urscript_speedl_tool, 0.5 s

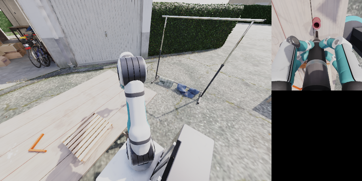R -97 560 670, 0 100 -1, -12 -1 -99, 28, tips 0 -23 145, 22 -8 145, 13 17 144, -13 17 144, -20 -7 144. Base. Head -52 42. Camera 1590, 0 67 74, 100 0 0

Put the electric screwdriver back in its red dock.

speedl(in_tool([0.012, -0.023, 0.045, 0.02, 0.00, 0.02]), a=5)
rq_move(234)
set_thumb([0.000, 0.000, 0.000])
set_index([0.000, 0.000, 0.000])
set_middle([0.000, 0.000, 0.000])
set_ring([0.000, 0.000, 0.000])
set_little([0.000, 0.000, 0.000])
set_base([0.000, 0.000, 0.000])
set_head([0.00, 0.00])
